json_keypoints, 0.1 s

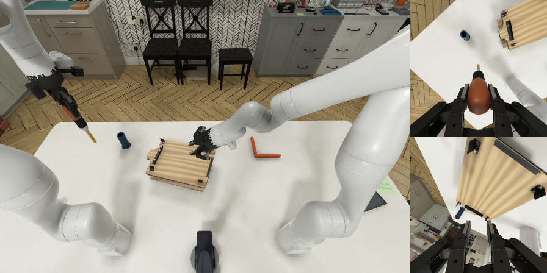R 354 40 977, 22 61 -76, -92 -13 -37, 30. L 380 441 1161, -2 -1 -100, -57 -82 2, 34. Camera -84 -1 1581, 63 -1 -77, -1 -100 0
{"right": {"points": [327.0, -33.2, 1068.1, 376.4, 43.4, 986.1, 330.6, 36.8, 967.5]}, "left": {"points": [382.3, 442.2, 1281.2, 364.7, 418.9, 1161.7, 395.4, 463.0, 1160.7]}}

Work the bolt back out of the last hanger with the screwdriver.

{"right": {"points": [331.4, -35.7, 1064.8, 376.1, 43.6, 982.7, 331.6, 32.7, 963.1]}, "left": {"points": [382.4, 442.2, 1282.1, 374.4, 432.7, 1162.3, 385.8, 449.1, 1161.9]}}
